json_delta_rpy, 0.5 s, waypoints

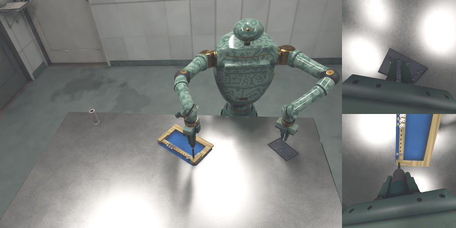R 657 -334 204, -1 -1 -100, -93 38 0, 35. L 512 191 48, 0 1 -100, 65 76 1, 11. Base. Camera 1647 -252 1282, -74 -13 -66, -8 99 -11

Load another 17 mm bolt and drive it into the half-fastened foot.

{"right": {"position": {"x": 1.2, "y": 0.7, "z": 0.8}, "rotation": {"roll": 0.1, "pitch": 0.0, "yaw": 0.0}, "grip": 0.23}, "base": {"forward": 0.0, "left": 0.1, "turn_left": 0.0}}
